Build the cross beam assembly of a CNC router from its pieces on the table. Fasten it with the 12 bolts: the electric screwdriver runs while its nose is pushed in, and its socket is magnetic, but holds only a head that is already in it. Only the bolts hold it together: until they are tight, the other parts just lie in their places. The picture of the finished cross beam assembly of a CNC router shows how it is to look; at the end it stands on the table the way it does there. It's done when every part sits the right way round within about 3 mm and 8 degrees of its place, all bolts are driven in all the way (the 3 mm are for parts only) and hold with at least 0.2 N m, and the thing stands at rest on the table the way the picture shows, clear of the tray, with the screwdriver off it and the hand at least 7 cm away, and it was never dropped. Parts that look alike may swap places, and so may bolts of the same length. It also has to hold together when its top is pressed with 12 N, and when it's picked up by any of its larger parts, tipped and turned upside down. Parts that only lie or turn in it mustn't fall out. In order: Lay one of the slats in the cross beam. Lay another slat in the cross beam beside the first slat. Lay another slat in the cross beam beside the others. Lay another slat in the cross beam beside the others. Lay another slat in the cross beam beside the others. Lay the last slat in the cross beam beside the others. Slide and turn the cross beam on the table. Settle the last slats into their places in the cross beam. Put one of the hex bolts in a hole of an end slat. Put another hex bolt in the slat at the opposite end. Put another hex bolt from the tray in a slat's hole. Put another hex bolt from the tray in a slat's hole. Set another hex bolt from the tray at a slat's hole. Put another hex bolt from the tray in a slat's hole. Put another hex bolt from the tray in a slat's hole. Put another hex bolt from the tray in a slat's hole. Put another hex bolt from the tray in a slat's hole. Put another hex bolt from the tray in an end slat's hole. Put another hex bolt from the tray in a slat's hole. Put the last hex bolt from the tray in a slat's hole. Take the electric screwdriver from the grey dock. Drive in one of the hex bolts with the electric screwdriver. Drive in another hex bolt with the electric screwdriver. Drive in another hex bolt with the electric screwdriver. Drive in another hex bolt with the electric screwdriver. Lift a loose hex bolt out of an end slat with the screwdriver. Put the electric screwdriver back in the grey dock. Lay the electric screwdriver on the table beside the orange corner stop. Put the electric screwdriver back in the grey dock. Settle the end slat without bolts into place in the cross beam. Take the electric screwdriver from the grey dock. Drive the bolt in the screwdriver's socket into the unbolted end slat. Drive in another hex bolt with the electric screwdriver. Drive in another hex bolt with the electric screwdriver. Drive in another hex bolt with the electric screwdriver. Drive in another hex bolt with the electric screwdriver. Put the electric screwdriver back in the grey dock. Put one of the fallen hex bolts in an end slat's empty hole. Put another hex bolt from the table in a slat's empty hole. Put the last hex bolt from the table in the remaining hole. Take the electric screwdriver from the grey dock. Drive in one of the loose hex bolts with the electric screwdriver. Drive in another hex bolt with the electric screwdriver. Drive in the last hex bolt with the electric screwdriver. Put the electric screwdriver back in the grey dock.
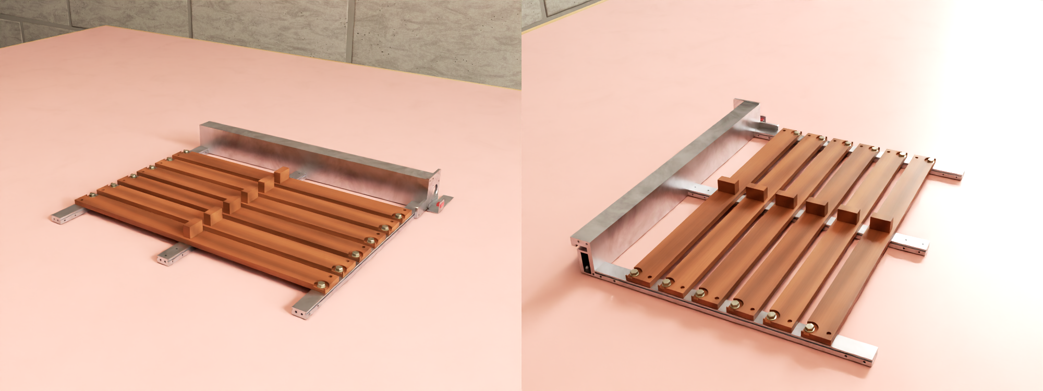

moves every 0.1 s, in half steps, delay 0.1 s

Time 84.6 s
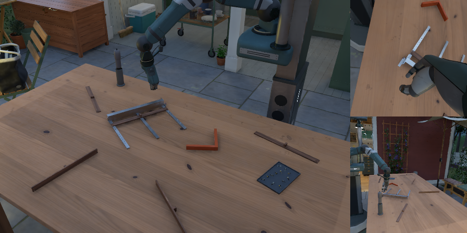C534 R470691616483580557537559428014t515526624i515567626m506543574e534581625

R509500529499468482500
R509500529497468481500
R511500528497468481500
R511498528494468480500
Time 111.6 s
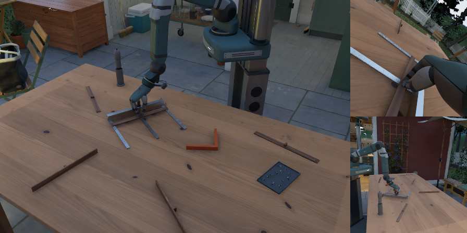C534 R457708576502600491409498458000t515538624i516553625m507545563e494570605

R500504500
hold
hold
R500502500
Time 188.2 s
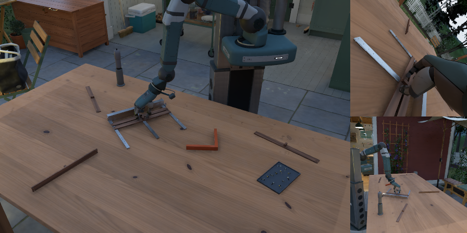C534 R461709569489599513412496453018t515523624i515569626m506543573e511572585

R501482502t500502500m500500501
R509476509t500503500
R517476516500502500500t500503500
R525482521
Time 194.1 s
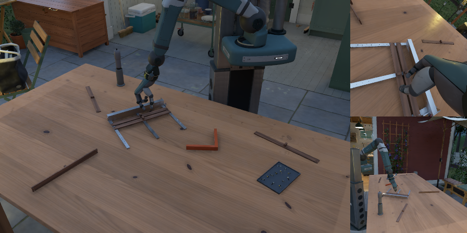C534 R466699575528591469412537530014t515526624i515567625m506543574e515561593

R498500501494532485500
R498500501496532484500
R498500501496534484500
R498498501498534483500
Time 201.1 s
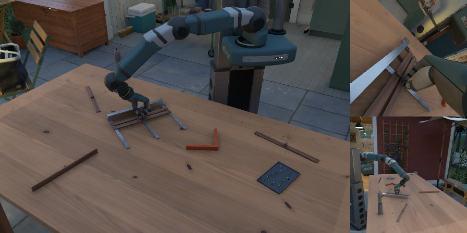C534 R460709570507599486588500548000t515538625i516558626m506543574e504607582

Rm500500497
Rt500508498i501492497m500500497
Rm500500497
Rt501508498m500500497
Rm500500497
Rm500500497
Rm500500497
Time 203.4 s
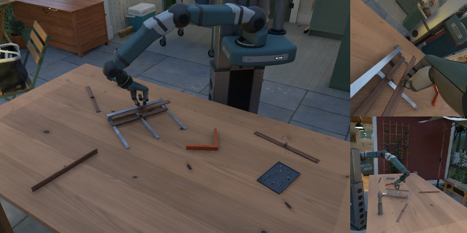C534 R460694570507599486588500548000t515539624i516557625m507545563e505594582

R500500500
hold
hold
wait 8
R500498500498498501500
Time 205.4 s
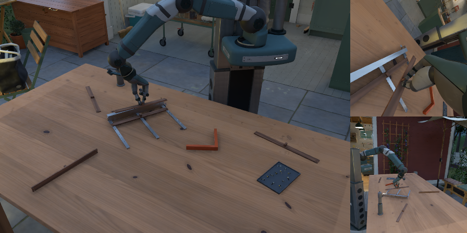C534 R460688571505594466572520567000t515539624i516557625m507545563e508578586

R501478502482474509500
R501478502482474509500
R499480503483474511500
R499480503485472510500
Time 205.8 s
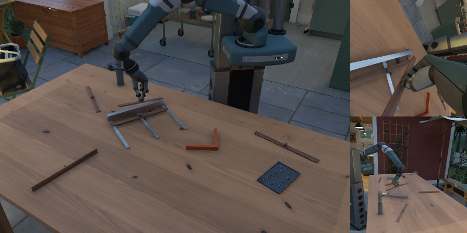C534 R460684571506590456558533575000t515539624i516556625m507545563e510571588

R501480502485472510500
R502482504487472509500
R501484502487472509500
R498486501488472511500
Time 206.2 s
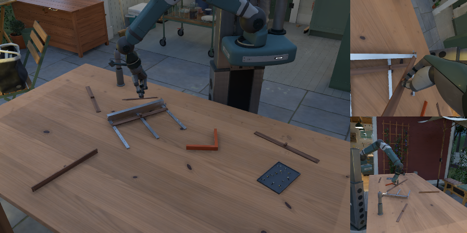C534 R461679572510585448538545581000t515539624i516557625m507545563e514564590

R498488501489472513500
R498488501489470513500
R498488501491470512500
R500492500492470511500
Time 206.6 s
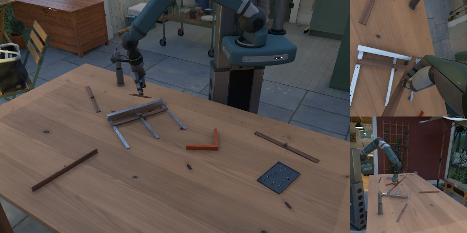C534 R460677572514581444515555582000t515539624i516557625m507545563e517559591

R497492499492470511500
R497494499493470513500
R498496501493470513500
R500498500493470513500
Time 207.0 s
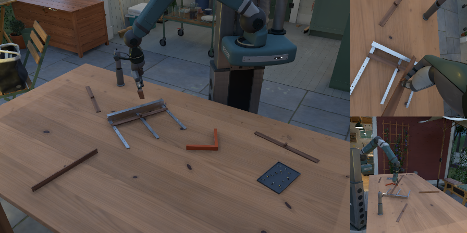C534 R460675571520579443491560580000t515539624i516557625m507545563e519556593

R499502498496468514500
R498502496496468514500
R498504496496468514500
R498504496499468514500
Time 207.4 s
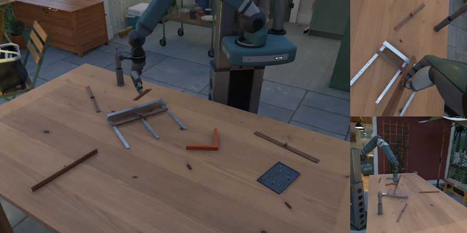C534 R460676571526580446466560572000t515539624i516557625m507545563e521554593

R499506498499468514500
R498508496499468514500
R500512496500468513500
R500512496500468513500
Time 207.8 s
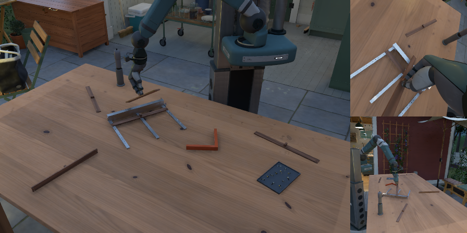C534 R460677571530582452443556560000t515539624i516556625m507545563e521553593

R501512497501468515500
R501514497501468515500
R501516497503468514500
R502518495504468516500
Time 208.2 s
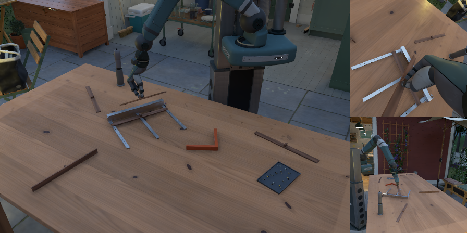C534 R460680570532586461424548544000t515539624i516556625m507545563e521553593

R502516495504468516500
R502516495506468515500
R501514493506468515500
R501514493507468517500
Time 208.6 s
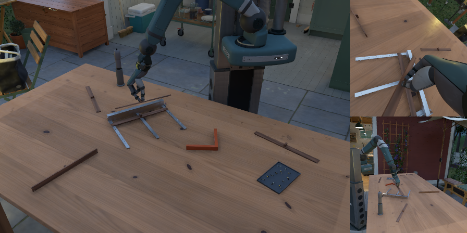C534 R460684570530591472411537525000t515539624i516556625m507545563e521554592

R503516494507468517500
R505516493509468516500
R505516493509468516500
R503518494509470518500
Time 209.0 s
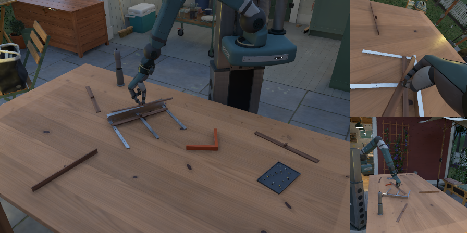C534 R460688569524596485403525504000t515539624i516556625m507545563e520555591

R505518493509470518500
R505520493511470517500
R505520493511468517500
R507522492512470518500
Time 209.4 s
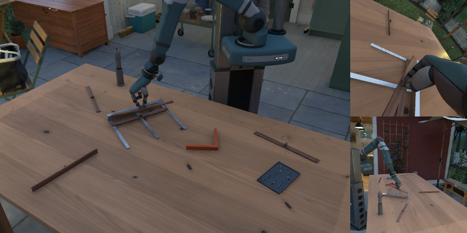C534 R461692568513599497402513482000t515539624i516556625m507545563e519557589

R505522493512470518500
R504522495512472518500
R507520496513474516500
R506516494510478515500
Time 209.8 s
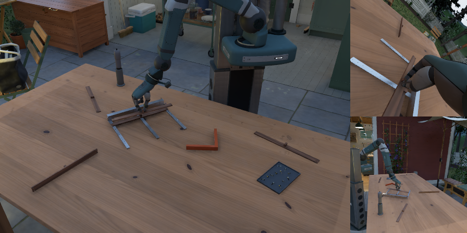C534 R461697567499600508408502462000t515539624i516556625m507545563e517561587

R504512495507484510500
R504508498505492504500
R502504499501496502500
hold
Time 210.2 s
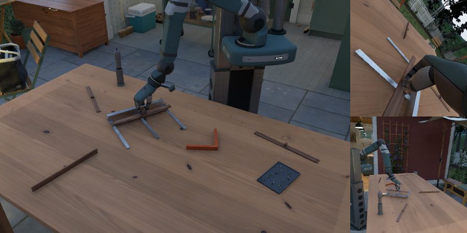C534 R462699567492599513412499453000t515539624i516556625m507545563e516563585

hold
hold
R500498500500500500500
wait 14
R498508505
R496522514501502497500
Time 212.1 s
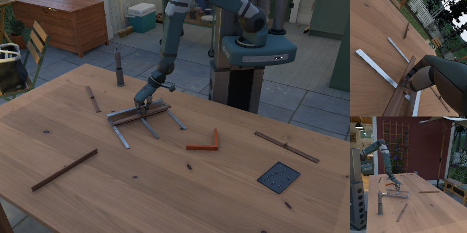C534 R462699567492599513412499452000t515539624i516556625m507545563e516563585

R494528514503502496500
R496526509
R498518505
hold
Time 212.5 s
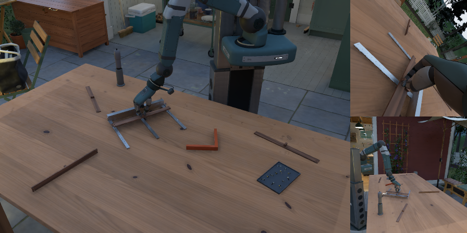C534 R461705569494599514412501453000t515539624i516556625m507545563e513567586

hold
R500500500
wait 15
R500502500
R500506500
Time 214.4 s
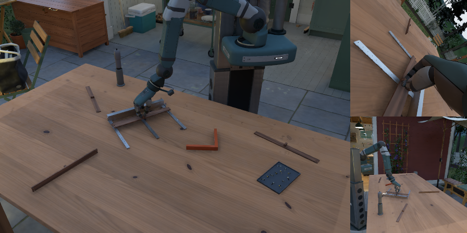C534 R461706569494599514412501453000t515539624i516556625m507545563e513568586

R500508500
R502508499
R502506499
hold
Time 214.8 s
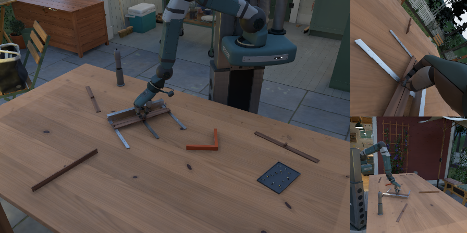C534 R461707569494599514412501453000t515539624i516556625m507545563e512570586

R500502500
hold
hold
hold
R500500500498502501500
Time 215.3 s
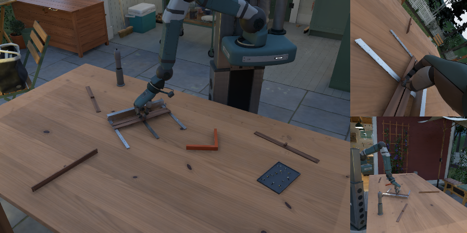C534 R461708569493599514412501453000t515539624i516556625m507545563e512570585

R500502500497502504500
R500504500
R500504500499498503500
R500504500
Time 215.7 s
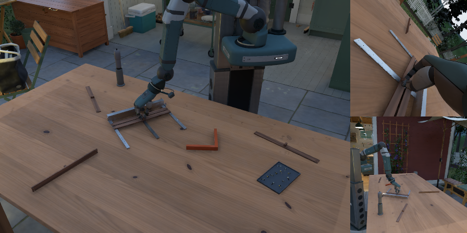C534 R461708569492599513411499454000t515539624i516556625m507545563e511571585

Rt501509497
hold
R500500500500500500500
hold
hold
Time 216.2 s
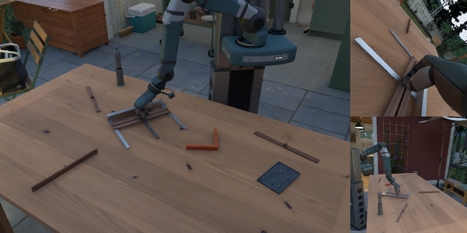C534 R461709569491599513412498453000t515539624i516556625m507545563e511571585

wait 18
Rt501505499i501496499
Rt500501500i500499500
Rt500498500i500502500
Rt500496500i499504500
Rt500490499i499509499m500500502
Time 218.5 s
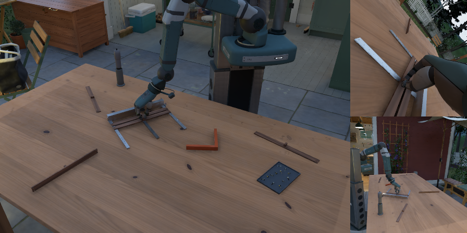C534 R461709569491599513412498453000t515537625i516558626m507545563e511571585

Rt500489500i499510500
Rt500492500i500506500m500499507
Rm500499504
Rm500497505
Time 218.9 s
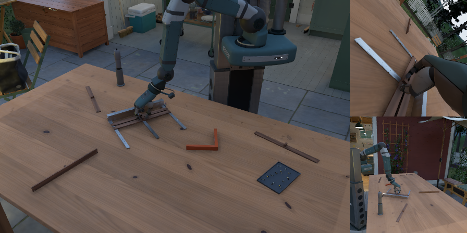C534 R461709569491599513412498453014t515527624i515567625m507544568e511571585

Rm500499504
hold
hold
R500494500m499501502
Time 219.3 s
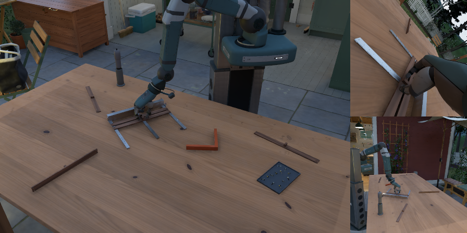C534 R461709569491599513412498453014t515526624i515567625m507542572e511571585

R500486500
R505480504
R512474509500502500500
R519476515
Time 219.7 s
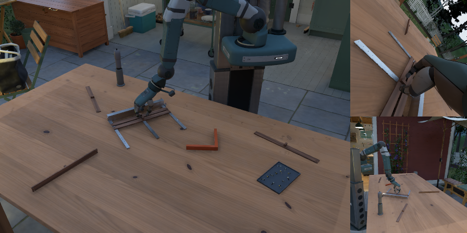C534 R462704570491599513411498454014t515526624i516567625m506543574e513567586

R525482521500504500500
R524488523
R518492517500502500500
R513496511
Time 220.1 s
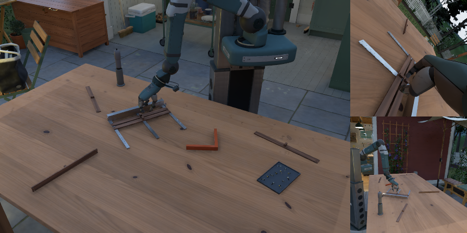C534 R466702574491599513410498456014t515526624i516567625m506543574e514564588

hold
R501500502500500500500
hold
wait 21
R498498501496506497500
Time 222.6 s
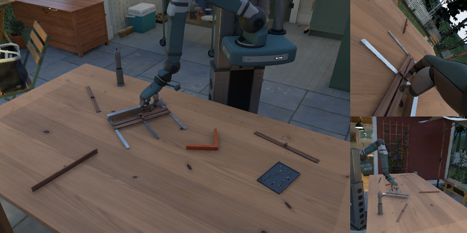C534 R467701575491599513410498456014t515526624i516567625m506543574e515563589

R496496502490518490500
R496494502486526483500
R497494504485528481500
R496494505486530483500
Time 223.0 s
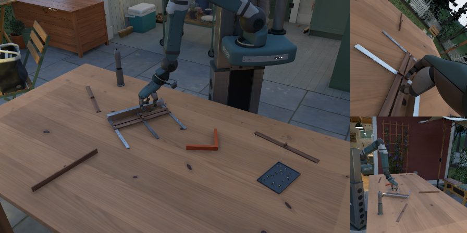C534 R467700575502600506405503469014t515526624i516567625m506543574e515562590

R497494504486530483500
R496494502486530483500
R496496502488532482500
R496498505489532483500
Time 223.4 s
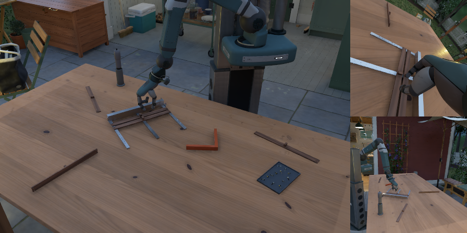C534 R467699575515599493401514491014t515526624i516567625m506543574e516561591

R496498505489532483500
R496498502489532483500
R496498500491532484500
R496498502491532484500
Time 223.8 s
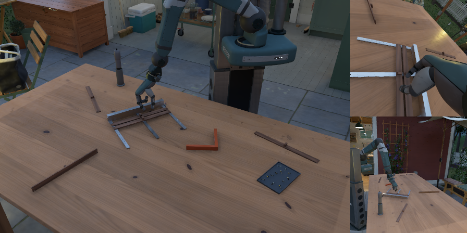C534 R467699575524595480405527513014t515526624i516567625m506543574e516560592

R496498502491532484500
R496500502493532483500
R496500502493532483500
R499500503494534485500
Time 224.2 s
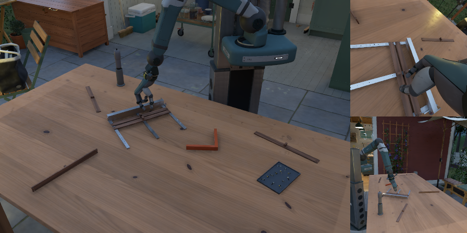C534 R466699575529590468415540533014t515526624i516567625m506543574e515561593

R499500503494534485500
R500500500496534484500
R498500501496534484500
R498500501498534483500
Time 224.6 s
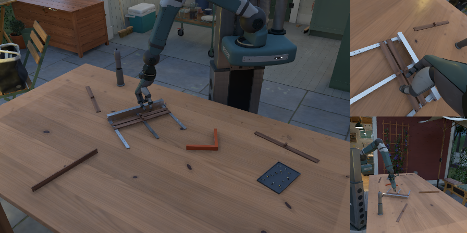C534 R466698574530585456431551552014t515526624i516567625m506543574e515562593

R498498501499534485500
R498498501499534485500
R500500500500534484500
R500502500501534486500
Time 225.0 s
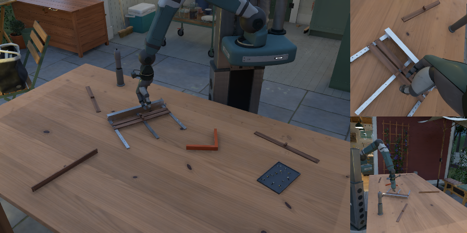C534 R466698574527581448454558567014t515526624i516567625m506543574e514563593

R499500498501532486500
R501500497503534485500
R500500496505534484500
R498498496506534486500
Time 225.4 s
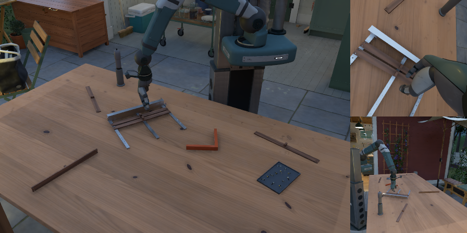C534 R465698574522579443479561577014t515526624i516567625m506543574e513565592

R499498498506534486500
R501500497509534486500
R500500496509532486500
R498498496510532485500
